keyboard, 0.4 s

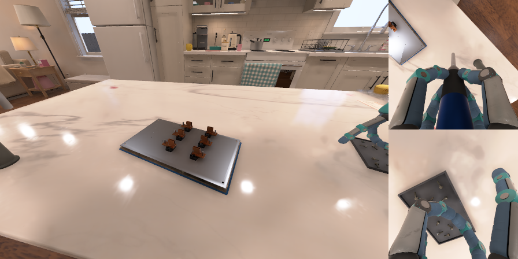R 470 219 254, -4 100 -1, 20 2 98, 0, tips 0 -5 110, 76 0 122, 0 6 110, -75 0 122. L -326 -40 210, 1 100 -1, -25 -1 -97, 23, tips 0 19 122, 18 0 122, 0 -18 122, -19 0 122. Base. Camera 260, 0 56 83, 100 0 0

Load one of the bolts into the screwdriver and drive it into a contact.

R> a32 r27 s5 k3 e18 j5 L> x15
